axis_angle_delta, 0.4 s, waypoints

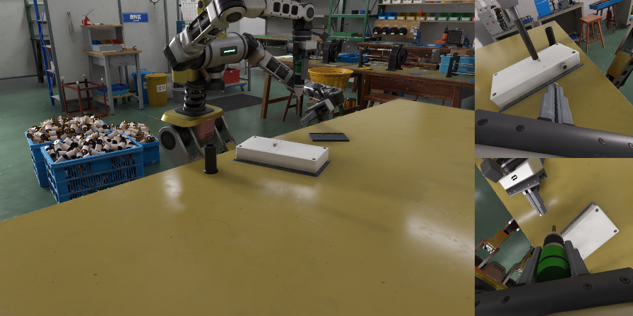R 417 -3 277, 0 0 -100, 87 -50 0, 36. L 418 55 92, -27 -90 -33, -78 41 -48, 2. Base. Camera 976 -1280 490, -51 78 -36, 84 54 0

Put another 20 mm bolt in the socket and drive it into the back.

right position: 0.0 -0.1 0.1; rotation: 0.10 0.20 -0.97 0.7; gripper: 2.7
left position: 0.1 -3.0 0.2; rotation: -0.26 0.79 0.56 27.0; gripper: 0.0
base: 0.0 0.0 0.0
